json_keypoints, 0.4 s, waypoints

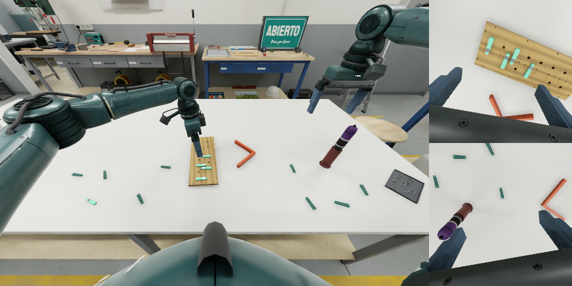R 529 -362 323, 0 0 -100, 2 100 0, 110. L 533 66 172, -8 -13 -99, 97 20 -10, 110. Base. Head 0 42. Camera 112 0 553, 74 0 -67, 0 -100 0
{"right": {"points": [529.6, -361.7, 442.7, 528.4, -427.3, 323.0, 530.4, -297.3, 322.3]}, "left": {"points": [541.7, 81.6, 290.3, 595.9, 79.5, 165.0, 469.3, 53.0, 178.2]}, "base": [0.0, 0.0, 0.000], "head": [0.003, 0.732]}

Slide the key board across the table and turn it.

{"right": {"points": [530.5, -362.1, 441.7, 529.0, -427.6, 321.9, 531.0, -297.6, 321.4]}, "left": {"points": [551.5, 70.9, 292.3, 616.9, 75.2, 172.6, 487.3, 65.2, 172.0]}, "base": [-0.1, -0.2, 0.000]}
